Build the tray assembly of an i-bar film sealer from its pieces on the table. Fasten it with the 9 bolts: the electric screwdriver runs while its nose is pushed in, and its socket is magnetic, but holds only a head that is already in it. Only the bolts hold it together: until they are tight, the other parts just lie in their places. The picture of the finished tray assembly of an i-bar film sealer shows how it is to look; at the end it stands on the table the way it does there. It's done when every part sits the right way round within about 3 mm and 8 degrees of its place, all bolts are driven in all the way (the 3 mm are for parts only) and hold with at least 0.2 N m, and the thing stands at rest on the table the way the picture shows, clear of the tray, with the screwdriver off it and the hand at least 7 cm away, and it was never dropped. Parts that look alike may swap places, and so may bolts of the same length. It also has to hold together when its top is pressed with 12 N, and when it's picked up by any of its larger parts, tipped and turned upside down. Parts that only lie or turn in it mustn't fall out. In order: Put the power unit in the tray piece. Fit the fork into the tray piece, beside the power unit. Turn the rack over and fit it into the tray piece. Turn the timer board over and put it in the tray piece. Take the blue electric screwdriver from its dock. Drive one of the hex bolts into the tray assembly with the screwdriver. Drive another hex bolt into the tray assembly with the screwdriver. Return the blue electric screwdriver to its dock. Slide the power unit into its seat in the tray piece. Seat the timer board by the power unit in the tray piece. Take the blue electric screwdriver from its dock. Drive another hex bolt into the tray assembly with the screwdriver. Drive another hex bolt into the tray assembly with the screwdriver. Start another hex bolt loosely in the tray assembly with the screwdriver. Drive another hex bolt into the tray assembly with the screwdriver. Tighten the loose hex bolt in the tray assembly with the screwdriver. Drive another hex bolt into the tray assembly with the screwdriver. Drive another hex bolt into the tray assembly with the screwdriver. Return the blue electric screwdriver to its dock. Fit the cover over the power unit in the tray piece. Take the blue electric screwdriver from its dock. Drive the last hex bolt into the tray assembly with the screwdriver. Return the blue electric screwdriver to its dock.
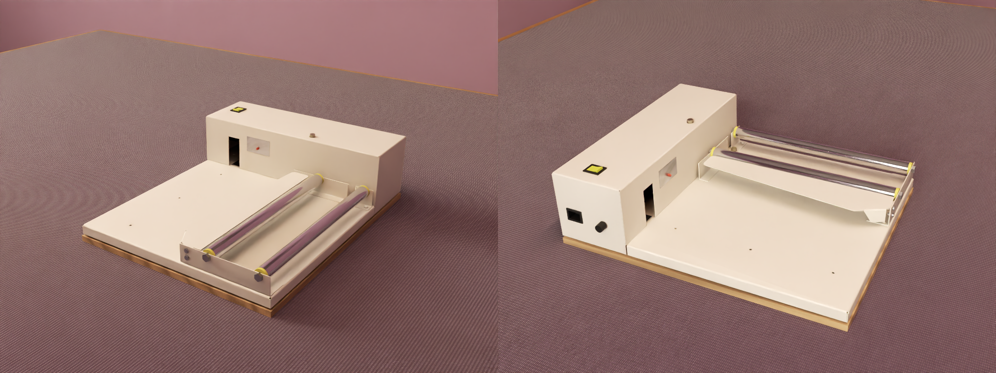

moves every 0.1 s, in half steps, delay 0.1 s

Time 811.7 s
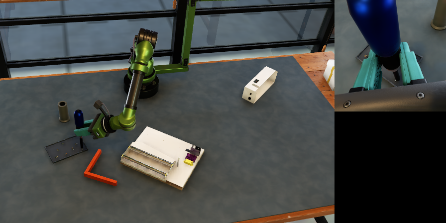C542 R436783528414548518520500598030e500702574

R502502498500462498500
R502502498500462498500
R504502499502462500500
R504502499502462500500
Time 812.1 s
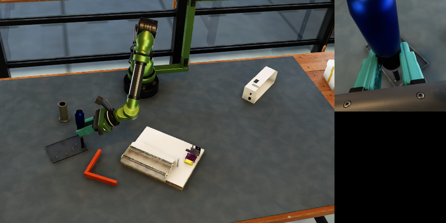C542 R437783527413548492491500600030e499695581

R502500498500462498500
R502500498500464498500
R504502499502466500500
R506502501502474500500
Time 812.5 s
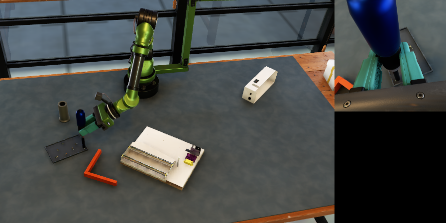C542 R438783527419548468463500593030e498691588

R504502503500484498500
R502498502
R500492500
R498488498502500500500
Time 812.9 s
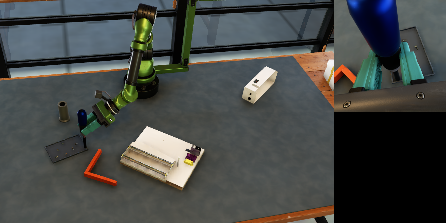C542 R439783527423549460454500589030e497689590

R497488493
R493494489
R492502487
R495508491
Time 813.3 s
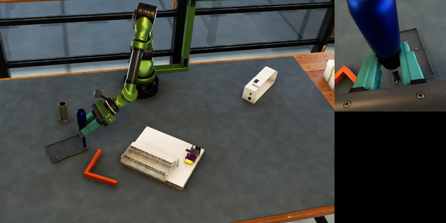C542 R438781525423549460454500589030e497689589

R501514496
R506510501
R510504503
R507500505
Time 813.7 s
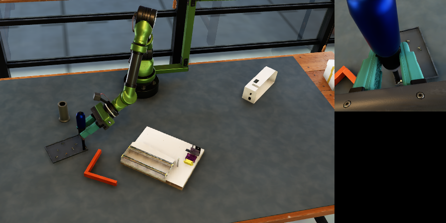C542 R439784525423549460454500589030e498691588

R501500506
R495498503
R492498499500500500500
R492492497500500498500
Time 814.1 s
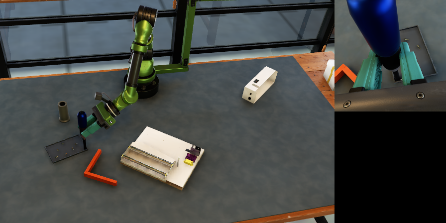C542 R439784526423549460454500589030e497690588

R492486497501502496500
R482486499506506487500
R470492500514510474500
R462498501517514464500e451492519
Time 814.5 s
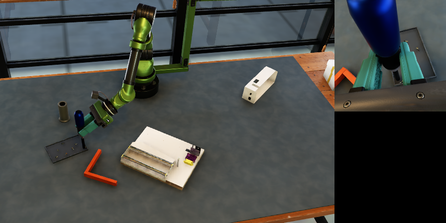C542 R435782525426557465457500590030e494688591

R460504500518516458500e431498514
R457512504517516454500
R456516508515518452500
R460520514513522453500
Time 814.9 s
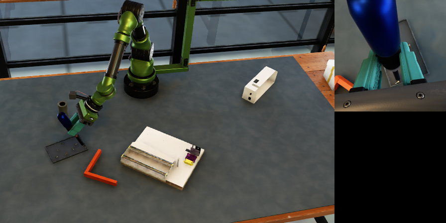C542 R426784526445582482469500595030e478690592

R465522519510528459500
R472522528505534464500
R477522535503540468500
R480520540500546472500
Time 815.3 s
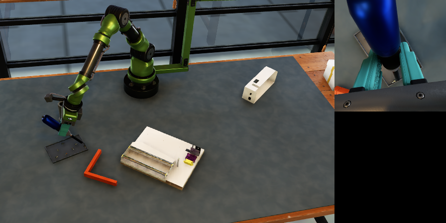C542 R418789531471596497492500600030e466695591

R486518544498548473500
R489516547496546473500e481506507
R493518548494546473500e492504501
R499520546491546475500e496502501
